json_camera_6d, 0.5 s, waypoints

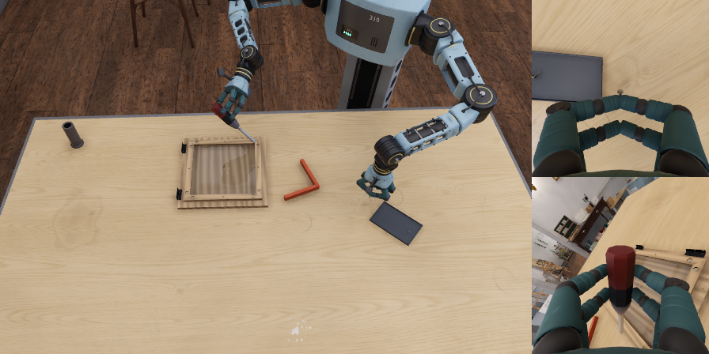R -137 -213 1434, -40 90 -17, -53 -7 84, 25, tips 19 -20 131, 19 21 130, -19 21 130, -19 -20 131. L 353 52 1407, -1 58 81, -82 -48 33, 0, tips 19 4 108, 19 -5 108, -19 -5 109, -19 5 109. Base. Camera 1995, 1 -59 -81
{"right": {"position": [-0.137, -0.213, 1.434], "rotation": [-0.745, -0.429, -0.511, -0.535, -0.073, 0.842], "gripper": 0.025, "thumb": [0.019, -0.020, 0.131], "index": [0.019, 0.021, 0.130], "middle": [-0.019, 0.021, 0.130], "ring": [-0.019, -0.020, 0.131]}, "left": {"position": [0.353, 0.052, 1.407], "rotation": [-0.579, 0.660, -0.479, -0.815, -0.476, 0.329], "gripper": 0.000, "thumb": [0.019, 0.004, 0.108], "index": [0.019, -0.005, 0.108], "middle": [-0.019, -0.005, 0.109], "ring": [-0.019, 0.005, 0.109]}, "base": [0.000, 0.000, 0.000]}

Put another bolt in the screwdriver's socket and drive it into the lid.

{"right": {"position": [-0.093, -0.192, 1.448], "rotation": [-0.901, -0.348, -0.260, -0.288, 0.030, 0.957], "gripper": 0.010, "thumb": [0.019, 0.005, 0.119], "index": [0.018, -0.017, 0.108], "middle": [-0.020, -0.017, 0.108], "ring": [-0.020, 0.018, 0.108]}, "left": {"position": [0.311, 0.021, 1.420], "rotation": [-0.852, 0.419, -0.314, -0.524, -0.698, 0.488], "gripper": 0.000, "thumb": [0.019, -0.001, 0.105], "index": [0.019, 0.002, 0.103], "middle": [-0.019, 0.002, 0.103], "ring": [-0.019, -0.002, 0.103]}, "base": [0.000, 0.000, 0.000]}
